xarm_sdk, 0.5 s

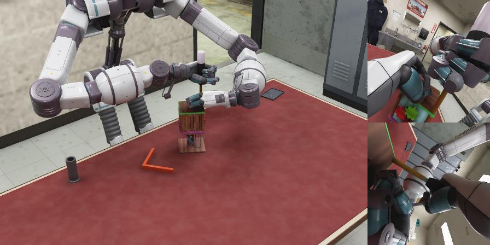R 601 91 329, 86 51 -6, -51 86 0, 0, tips 47 75 129, 30 49 83, 8 48 82. L 536 -17 224, -86 -30 -41, -18 94 -29, 0, tips 23 -53 133, 28 -64 135, 9 -55 84. Base. Camera 1909 -1136 1180, -67 53 -51, 63 78 -2
right.set_servo_cartesian([601.4, 91.1, 329.3, 176.0, 86.8, -153.6])
right.set_gripper_position(0)
right.move_thumb(47.4, 75.3, 128.6)
right.move_index(29.5, 48.8, 83.2)
right.move_middle(7.5, 47.9, 82.4)
left.set_servo_cartesian([536.2, -16.6, 223.6, -144.4, -59.6, 159.4])
left.set_gripper_position(0)
left.move_thumb(23.2, -52.5, 132.7)
left.move_index(27.8, -64.4, 135.3)
left.move_middle(8.8, -54.6, 83.9)
base.move(0.0, 0.0, 0.0)

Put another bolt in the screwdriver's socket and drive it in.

right.set_servo_cartesian([599.1, 91.1, 331.9, 178.0, 88.1, -151.5])
right.move_thumb(46.1, 79.2, 126.5)
right.move_index(30.7, 54.8, 72.3)
right.move_middle(7.7, 55.9, 72.4)
left.set_servo_cartesian([536.9, -17.2, 216.4, -144.5, -59.6, 159.5])
left.move_thumb(25.2, -59.5, 128.7)
left.move_index(28.8, -57.4, 131.3)
left.move_middle(8.8, -54.6, 83.7)
base.move(0.0, -0.2, 0.0)
